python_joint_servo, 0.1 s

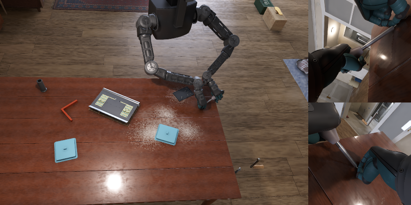R joints 53 12 -77 75 21 -66 66, 598 32 -5, 0 0 -100, 100 7 0, 0, tips 17 41 106, 20 50 107, 7 45 63, -10 43 56. L joints 58 40 -99 97 -21 -70 81, 613 192 24, 56 39 -73, -83 26 -49, 0, tips 36 -63 103, 20 -35 71, 5 -33 71, -9 -31 65. Torso joints 398. Base. Camera 1368 -803 1419, -52 29 -80, 38 92 8
right.servo_j([0.927, 0.201, -1.351, 1.306, 0.358, -1.151, 1.150])
right.gripper.move(0.000)
right.move_thumb(0.017, 0.041, 0.106)
right.move_index(0.020, 0.050, 0.107)
right.move_middle(0.007, 0.045, 0.063)
right.move_ring(-0.010, 0.043, 0.056)
left.servo_j([1.008, 0.692, -1.728, 1.687, -0.366, -1.214, 1.422])
left.gripper.move(0.000)
left.move_thumb(0.036, -0.063, 0.103)
left.move_index(0.020, -0.035, 0.071)
left.move_middle(0.005, -0.033, 0.071)
left.move_ring(-0.009, -0.031, 0.065)
torso.move(0.398)
base.move(0.000, 0.000, 0.000)

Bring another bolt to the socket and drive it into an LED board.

right.servo_j([0.926, 0.200, -1.352, 1.304, 0.357, -1.151, 1.150])
right.move_thumb(0.021, 0.061, 0.091)
right.move_index(0.024, 0.032, 0.093)
left.servo_j([1.009, 0.689, -1.727, 1.684, -0.361, -1.217, 1.415])
left.move_thumb(0.035, -0.064, 0.102)
left.move_index(0.021, -0.044, 0.057)
left.move_middle(0.005, -0.046, 0.060)
left.move_ring(-0.010, -0.043, 0.052)
